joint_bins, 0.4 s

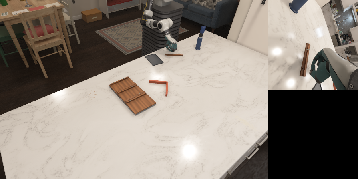R joints 24 31 92 31 -68 -32, 570 -427 37, 18 -32 -93, 89 45 1, 0, tips 18 39 106, 19 52 108, 7 43 71, -10 41 64, -21 40 58. Torso joints 276. Base. Camera 1497 -1433 832, -61 42 -67, 58 82 -1

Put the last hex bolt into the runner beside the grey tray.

142 116 120 140 117 65 0 128 128 128 128 128 128 128 128 128 128 128 128 128 128 128 128 128 128 128
